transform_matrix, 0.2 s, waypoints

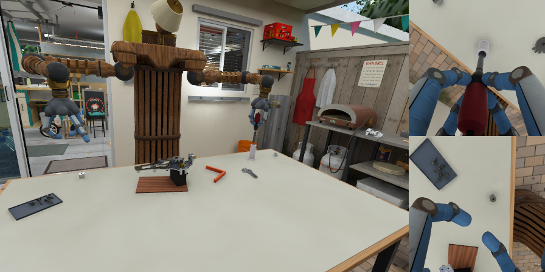R 523 -482 239, 0 0 -100, -71 71 0, 32, tips 0 -25 163, 146 0 157, 0 26 163, -146 0 158. L 385 610 271, -16 0 -99, 98 8 -16, 30, tips 0 25 177, 25 -1 177, -2 -25 176, -24 2 177. Base. Camera 1548 -196 540, -90 33 -27, 33 94 7
right matrix: -0.705 -0.709 -0.001 0.523 -0.709 0.705 0.002 -0.482 -0.001 0.002 -1.000 0.239; gripper: 0.032; thumb: 0.000 -0.025 0.163; index: 0.146 0.000 0.157; middle: 0.000 0.026 0.163; ring: -0.146 0.000 0.158
left matrix: -0.077 0.984 -0.159 0.385 0.997 0.078 -0.003 0.610 0.009 -0.159 -0.987 0.271; gripper: 0.030; thumb: 0.000 0.025 0.177; index: 0.025 -0.001 0.177; middle: -0.002 -0.025 0.176; ring: -0.024 0.002 0.177
base: 0.000 0.000 0.000

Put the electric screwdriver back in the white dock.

right matrix: -0.705 -0.709 0.000 0.523 -0.709 0.705 0.003 -0.482 -0.002 0.002 -1.000 0.239; ring: -0.146 0.000 0.157
left matrix: -0.077 0.987 -0.139 0.385 0.997 0.077 -0.003 0.610 0.008 -0.139 -0.990 0.268; gripper: 0.016; thumb: 0.002 0.004 0.165; index: -0.008 0.000 0.156; middle: -0.001 0.004 0.159; ring: 0.007 0.000 0.157
